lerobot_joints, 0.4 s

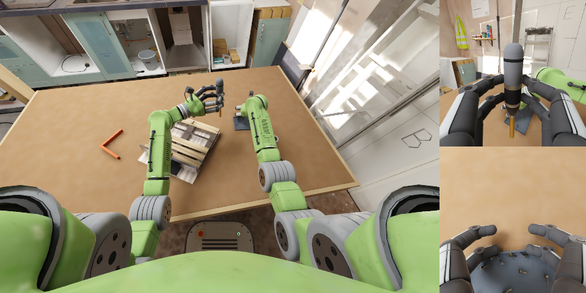R joints -5 12 47 40 16 -72 116, 742 -154 776, 62 0 -78, -1 -100 0, 46, tips 18 -31 131, 18 31 131, -18 29 130, -18 -31 131. L joints 2 -21 71 58 97 -69 41, 618 4 1000, 57 -82 0, -82 -57 0, 23, tips 18 20 145, 18 -20 145, -18 -19 146, -18 20 146. Torso joints 591. Base. Head 0 58. Camera 103 1 1423, 53 0 -85, 0 -100 0
{"right_j1.pos": -5.0, "right_j2.pos": 12.1, "right_j3.pos": 47.4, "right_j4.pos": 40.3, "right_j5.pos": 16.2, "right_j6.pos": -72.4, "right_j7.pos": 116.3, "right_grip.pos": 37, "right_thumb_x.pos": 18.4, "right_thumb_y.pos": -31.2, "right_thumb_z.pos": 130.7, "right_index_x.pos": 18.4, "right_index_y.pos": 31.2, "right_index_z.pos": 131.1, "right_middle_x.pos": -18.4, "right_middle_y.pos": 28.5, "right_middle_z.pos": 129.9, "right_ring_x.pos": -18.4, "right_ring_y.pos": -31.2, "right_ring_z.pos": 131.1, "left_j1.pos": 1.7, "left_j2.pos": -20.7, "left_j3.pos": 70.8, "left_j4.pos": 58.5, "left_j5.pos": 97.0, "left_j6.pos": -68.8, "left_j7.pos": 40.6, "left_grip.pos": 19, "left_thumb_x.pos": 18.3, "left_thumb_y.pos": 19.8, "left_thumb_z.pos": 145.2, "left_index_x.pos": 18.4, "left_index_y.pos": -19.5, "left_index_z.pos": 145.5, "left_middle_x.pos": -18.4, "left_middle_y.pos": -19.2, "left_middle_z.pos": 145.6, "left_ring_x.pos": -18.4, "left_ring_y.pos": 20.1, "left_ring_z.pos": 145.7, "t1.pos": 590.6, "forward.pos": 0.0, "left.pos": 0.0, "turn_left.pos": 0.0, "pan.pos": 0.0, "tilt.pos": 57.9}

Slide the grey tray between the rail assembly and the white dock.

{"right_j1.pos": -7.5, "right_j2.pos": 4.7, "right_j3.pos": 51.8, "right_j4.pos": 44.2, "right_j5.pos": 8.4, "right_j6.pos": -76.6, "right_j7.pos": 133.2, "right_grip.pos": 36, "right_thumb_x.pos": 18.4, "right_thumb_y.pos": -30.6, "right_thumb_z.pos": 130.8, "right_index_x.pos": 18.4, "right_index_y.pos": 31.2, "right_index_z.pos": 131.1, "right_middle_x.pos": -18.4, "right_middle_y.pos": 33.7, "right_middle_z.pos": 132.0, "right_ring_x.pos": -18.4, "right_ring_y.pos": -31.2, "right_ring_z.pos": 130.1, "left_j1.pos": 1.6, "left_j2.pos": -20.8, "left_j3.pos": 70.9, "left_j4.pos": 58.5, "left_j5.pos": 96.9, "left_j6.pos": -68.8, "left_j7.pos": 40.8, "left_grip.pos": 7, "left_thumb_x.pos": 18.4, "left_thumb_y.pos": -10.9, "left_thumb_z.pos": 128.5, "left_index_x.pos": 18.4, "left_index_y.pos": 22.6, "left_index_z.pos": 120.8, "left_middle_x.pos": -18.4, "left_middle_y.pos": 24.1, "left_middle_z.pos": 119.0, "left_ring_x.pos": -18.4, "left_ring_y.pos": -23.6, "left_ring_z.pos": 118.0, "t1.pos": 590.3, "forward.pos": 0.0, "left.pos": 0.0, "turn_left.pos": 0.0, "pan.pos": 0.0, "tilt.pos": 57.9}
